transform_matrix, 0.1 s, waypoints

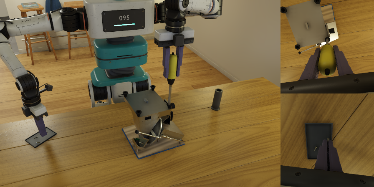R 337 -433 41, -1 3 -100, 88 47 0, 2. L 508 89 344, 1 0 -100, -1 100 0, 34. Base. Camera 1229 -258 753, -81 25 -53, 30 96 0
right matrix: -0.468 0.884 -0.013 0.337 0.883 0.468 0.031 -0.433 0.033 0.003 -0.999 0.041; gripper: 0.002
left matrix: -1.000 -0.012 0.008 0.508 -0.012 1.000 0.004 0.089 -0.008 0.004 -1.000 0.344; gripper: 0.034
base: 0.000 0.000 0.000

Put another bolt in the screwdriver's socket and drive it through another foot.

right matrix: -0.418 0.902 -0.108 0.346 0.870 0.432 0.238 -0.372 0.261 0.005 -0.965 0.102; gripper: 0.000
left matrix: -1.000 -0.018 0.006 0.481 -0.018 1.000 0.003 0.068 -0.006 0.003 -1.000 0.404; gripper: 0.024
